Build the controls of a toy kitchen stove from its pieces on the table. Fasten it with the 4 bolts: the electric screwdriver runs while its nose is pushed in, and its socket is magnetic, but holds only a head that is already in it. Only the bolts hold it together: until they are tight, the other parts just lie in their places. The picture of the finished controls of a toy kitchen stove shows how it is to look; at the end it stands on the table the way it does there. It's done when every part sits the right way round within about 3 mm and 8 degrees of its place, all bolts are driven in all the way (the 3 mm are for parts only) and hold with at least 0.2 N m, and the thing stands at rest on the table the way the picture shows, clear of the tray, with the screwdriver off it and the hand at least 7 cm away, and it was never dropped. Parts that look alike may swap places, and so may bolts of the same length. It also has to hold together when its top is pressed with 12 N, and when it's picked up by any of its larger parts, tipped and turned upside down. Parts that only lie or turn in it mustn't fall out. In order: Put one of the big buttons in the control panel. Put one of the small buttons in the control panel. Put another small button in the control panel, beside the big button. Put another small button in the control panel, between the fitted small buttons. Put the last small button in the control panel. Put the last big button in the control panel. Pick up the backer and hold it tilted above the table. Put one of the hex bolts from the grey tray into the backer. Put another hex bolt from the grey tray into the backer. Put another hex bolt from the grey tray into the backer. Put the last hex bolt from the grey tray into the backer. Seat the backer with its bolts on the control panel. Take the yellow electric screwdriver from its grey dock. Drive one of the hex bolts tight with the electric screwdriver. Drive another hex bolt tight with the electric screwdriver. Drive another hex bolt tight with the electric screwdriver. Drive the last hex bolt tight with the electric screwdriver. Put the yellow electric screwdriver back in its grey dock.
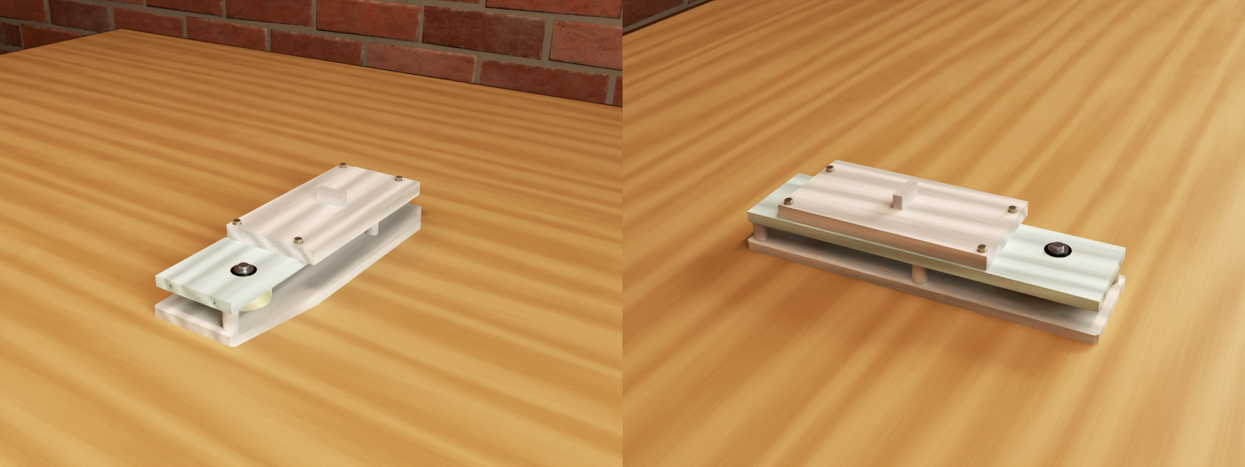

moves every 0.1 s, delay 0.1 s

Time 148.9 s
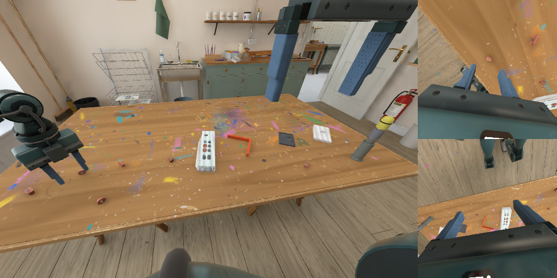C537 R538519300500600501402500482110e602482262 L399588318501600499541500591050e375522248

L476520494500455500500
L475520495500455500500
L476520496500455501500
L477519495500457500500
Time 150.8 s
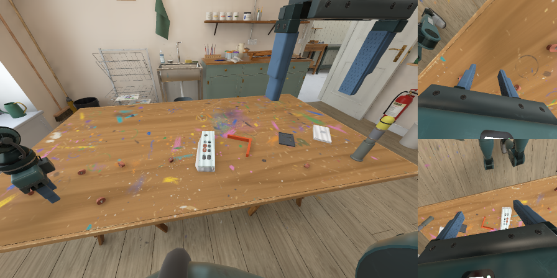C537 R538519300500600501402500482110e603482264 L380604314501600500425501566050e372532243

B530475500
B536470500
B540467499
B543465499
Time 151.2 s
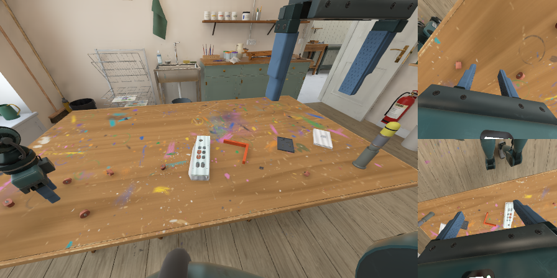C537 R538519300500600501402500482110e602482263 L380604314501600500425501566050e371532242

B543464500
B542465500
B539468500
B534472500
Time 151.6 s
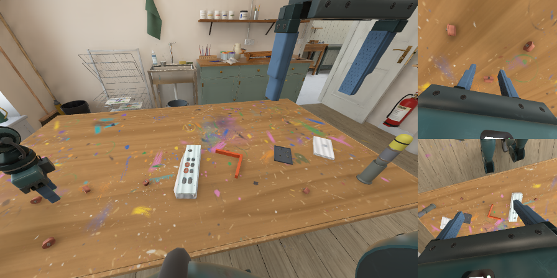C537 R538519300500600501402500482110e603482265 L380604314501600500425501566050e372532244

B528477500
B521483499
B513490499
hold
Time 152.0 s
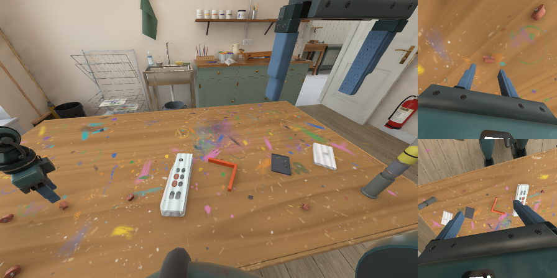C537 R538519300500600501402500482110e602482263 L380604314501600499425501566050e371532242

hold
hold
hold
hold
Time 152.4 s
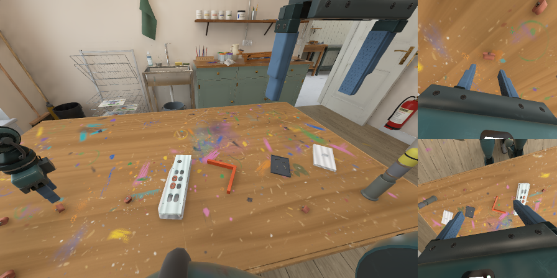C537 R538519300500600501402500482110e602482263 L380604314501600500425501566050e371532242

hold
hold
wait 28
L499501499501500499500
L498503497504499497500
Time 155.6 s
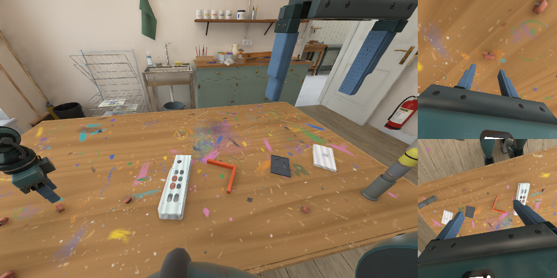C537 R538519300500600501402500482110e602482262 L380604314501600500425501566050e371532241

L497506495507498495500
L495510494511497492500
L493512494513497490500
L493512492513497489500
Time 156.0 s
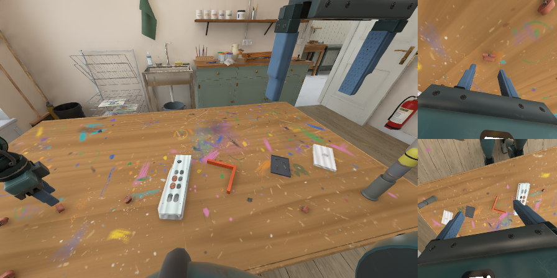C537 R538519300500600501402500482110e602482262 L378607312510599512423500564050e368537231

L493513492513497489500
L494514494512497490500
L495515496509498492500
L497515499506498495500
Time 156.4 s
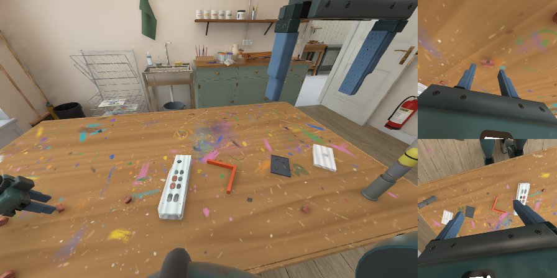C537 R538519300500600501402500482110e602482263 L376613309523593530420500561050e368541221

L499515500503499497500
L501513501
L502510502
L502507502
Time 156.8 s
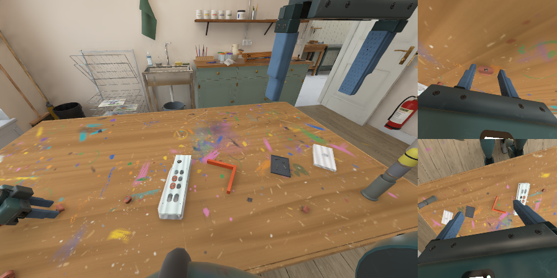C537 R538519300500600501402500482110e602482262 L375619309526591533420501560050e368542222

L501504501
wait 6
L500501500
hold
L501501500
L500500500
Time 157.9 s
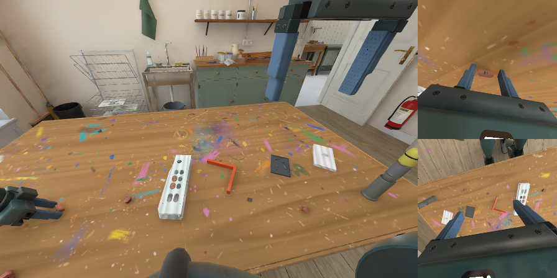C537 R538519300500600501402500482110e602482262 L376620309526591533420501560050e368542223

hold
L500500500
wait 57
L501500500
L501499500500500500460
L500499500500500500460
L500500500500500500460
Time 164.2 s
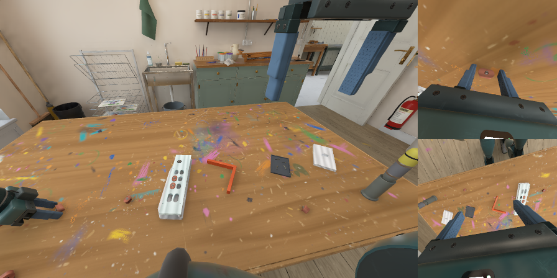C537 R538519300500600501402500482110e602482262 L376620309526591533420501560040e368542222

L500500500500500500464
hold
hold
L500499500
L500493501
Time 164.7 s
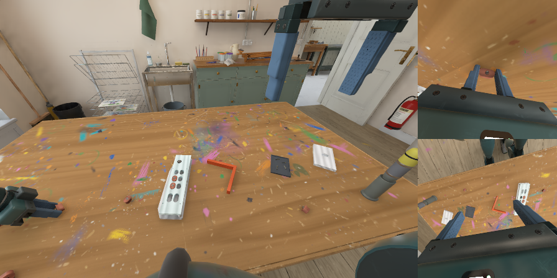C537 R538519300500600501402500482110e602482262 L376620309526591533420501560034e368542222

L501484501
L501476501
L502471500501501500500
L506470500502507502500
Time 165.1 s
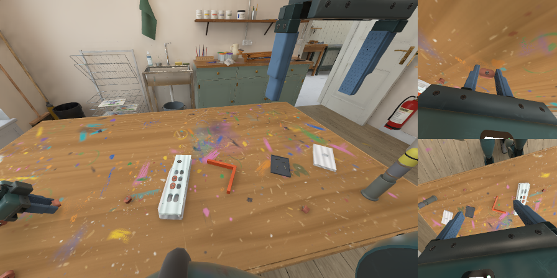C537 R538519300500600501402500482110e602482262 L376611310526591534420500560034e367541219

L512473500503514504500
L521477501504523506500
L528480502506531507500
L533484503507535508500
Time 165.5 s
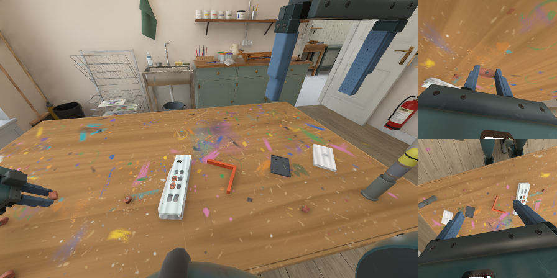C537 R538519300500600501402500482110e602482262 L384601310529591531442490581034e368540219

L534486503508537508500
L535488503509538507500
L534490503510538507500
L534491503511538506500e501493514
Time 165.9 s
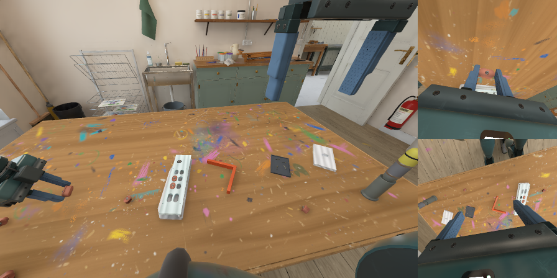C537 R538519300500600501402500482110e602482262 L398595311534590526494475597034e368539224

L534493503511538506500
L534494503511538506500
L534496503512538505500
L535495503513537504500
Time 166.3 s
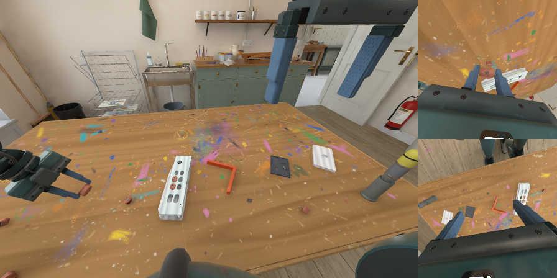C537 R538520300500600501402500482110e602482263 L410594312538590521541463583034e368538229

L536495503513537504500e504494519
L535496503514537503500
L534497504514537503500
L535497503515537502500
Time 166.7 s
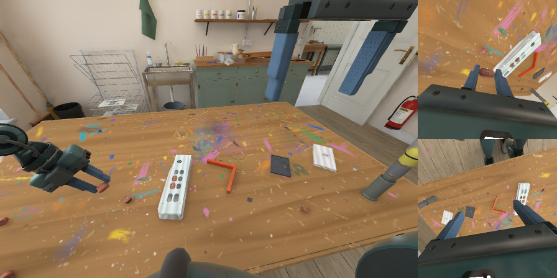C537 R538519300500600501402500482110e602482262 L427591314544588515581453536034e370535239

L535496502515537502500
L535496503516537501500
L535497504516536501500e509498524
L534498504517536500500
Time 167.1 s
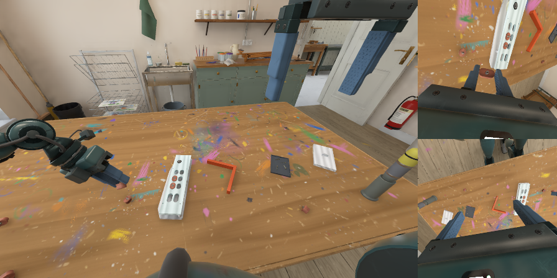C537 R538519300500600501402500482110e602482262 L441590316549586510586453479034e373535248

L534499502518536500500
L534501501518536499500
L534502502518535499500
L533503503518533498500
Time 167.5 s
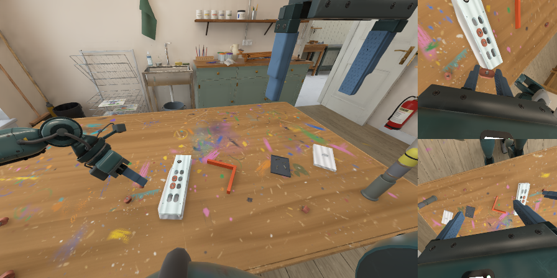C537 R538519300500600501402500482110e602482262 L456590317554584505561465429034e377537258

L531503502517532498500e512505520
Re500500500 L528504502516529498500
L525505502516526497500
L523507502514523497500
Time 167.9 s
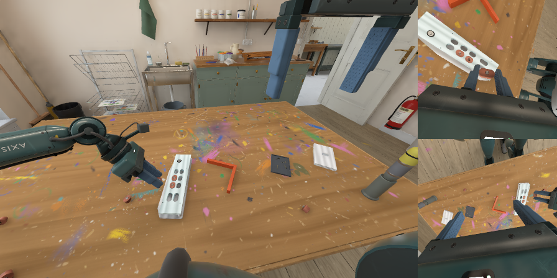C537 R538519300500600501402500482110e602481262 L468592318558582501524484404034e382539266

L521512500512520498500
L517515501510516498500
L512518501508512498500
L506520501504506499500
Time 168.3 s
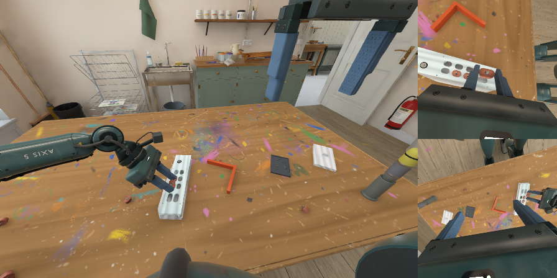C537 R538519300500600501402500482110e602482262 L475598318560580498500498400034e386544270

L503520501
L501517500
L500513499
L499509499
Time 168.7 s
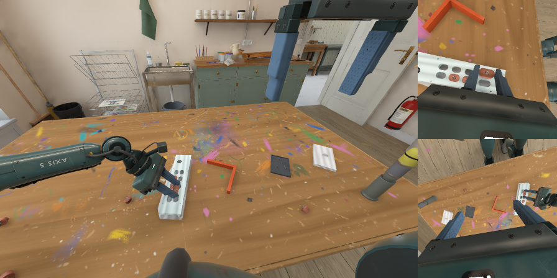C537 R538519300500600501402500482110e602482262 L476605318560580498498500400034e387548271

L499506500
L499503500
L500501500
hold
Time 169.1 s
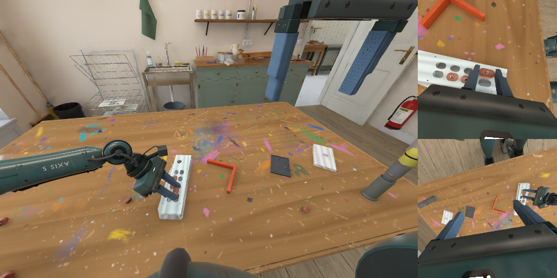C537 R538519300500600501402500482110e602482262 L476606318560580499498499400034e387549271

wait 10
L500501500
L500503499501500501500
L500505498
L500505498501499501500
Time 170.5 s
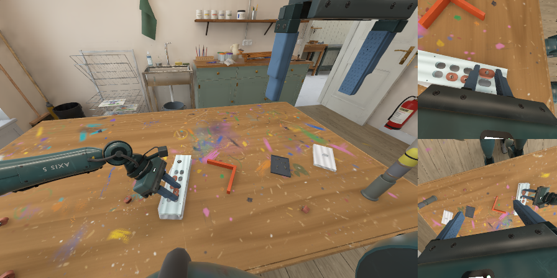C537 R538519300500600501402500482110e602482262 L476607318560580499498500400034e387549271

L500506499
L500506500
L500505501
L499504501
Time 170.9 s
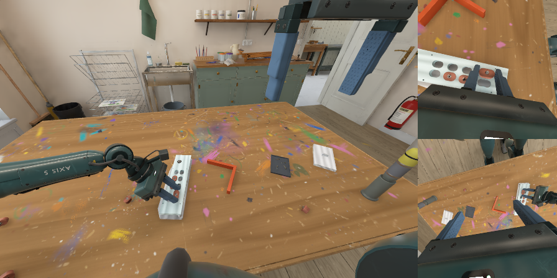C537 R538519300500600501402500482110e602482262 L476610318559581500499501400034e387550271

L500503499
L500502498
L500502500
L501502502
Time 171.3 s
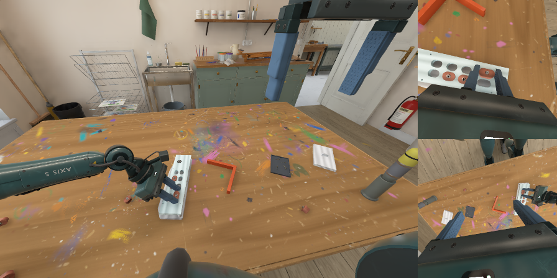C537 R538519300500600501402500482110e602482262 L476610318559581500499501400034e387550271

L501502501500500496500
L500501500501500492500
L499501501500500490500
L499500502500500489500
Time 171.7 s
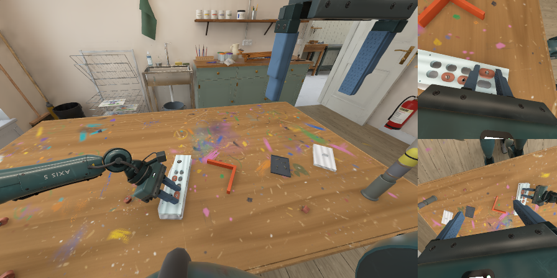C537 R538519300500600501402500482110e602482262 L476611318566575500499501400034e385554269

L499500502500500488500
L498500501500499488500
L498500500500499489500
L498501501500500491500
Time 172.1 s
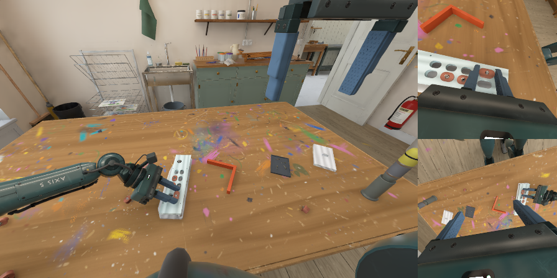C537 R538519300500600501402500482110e602482262 L475611318578562500499501400034e383560264

L498503501500500494500
L499504501
hold
hold
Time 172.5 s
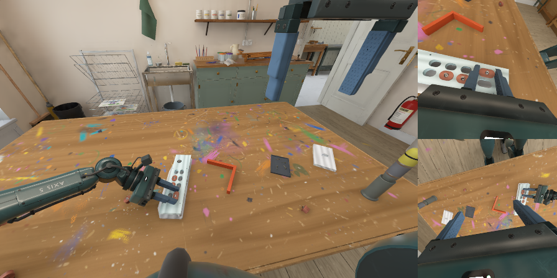C537 R538519300500600501402500482110e602482263 L475611318582558500499500400034e383563262

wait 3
L500501500501500501514
L500501500501500501508
hold
L500502500
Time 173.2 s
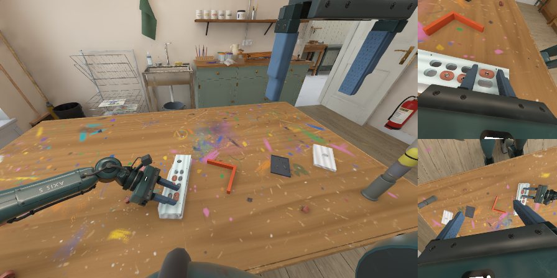C537 R538519300500600501402500482110e602482263 L475611318581558500499501400042e383563262

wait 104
L500501499
L498497499
L495490498
L490480498
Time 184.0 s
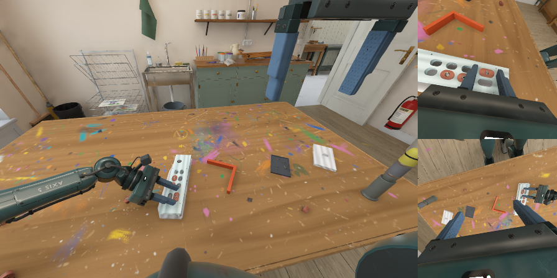C537 R538519300500600501402500482110e602482262 L474610318581558500499501400042e382562262

L484473498500501501508
L475473494502502504500
L466478488504503507500e483477479
L459483481505504510500
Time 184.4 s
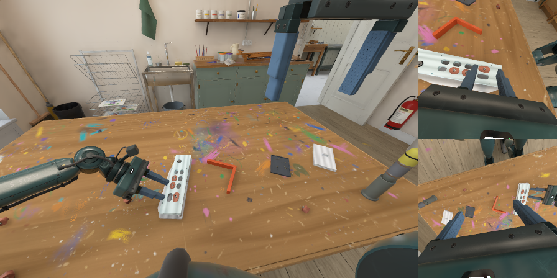C537 R538519300500600501402500482110e602482262 L464599315578563500497504400045e377554255

L456486477506506513500
L454489476506507514500
L453493476506507514500
L453495476505508515500
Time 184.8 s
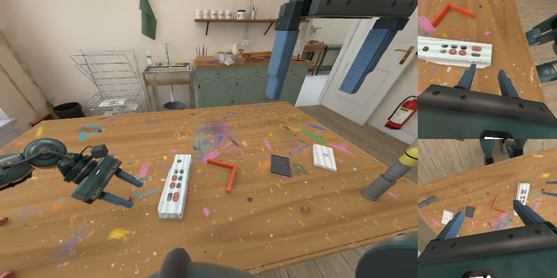C537 R538518300500600501402500482110e602481262 L445594305565576500487511401050e371547241

L453495475505508515500
L454497473505508515500
L453499472505508515500
L452499473504509515500
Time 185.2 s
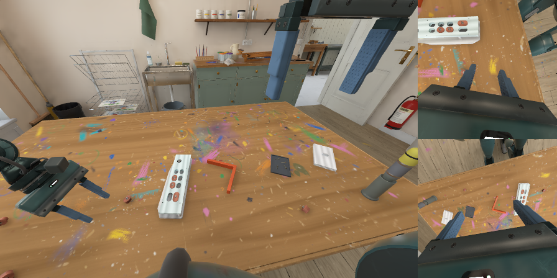C537 R538518300500600501402500482110e602481262 L426592294547588501474515405050e368544226

L451497475503509515500
L452498475503510515500
L452500475502510515500
L452504474502509515500
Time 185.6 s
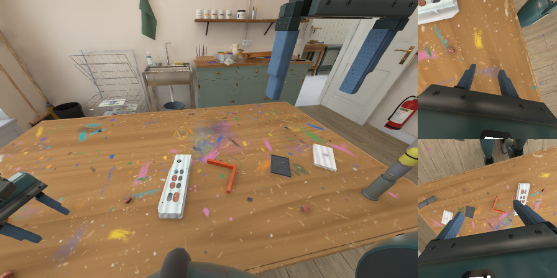C537 R538518300500600501402500482110e602481262 L406592284528596500458512410050e368542212

L450507473501509515500
L452509474501509514500
L456509478501508513500
L464511483500507511500
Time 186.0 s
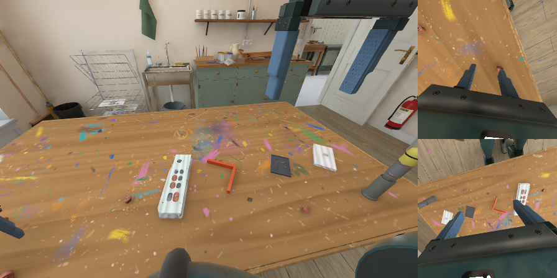C537 R538518300500600501402500482110e602481262 L387595273509600500446505416050e371540199

L472512489500505508500e504502488
Re500499500 L483514494500503505500
L492515497500502503500e501502498
Re501497501 L497513498
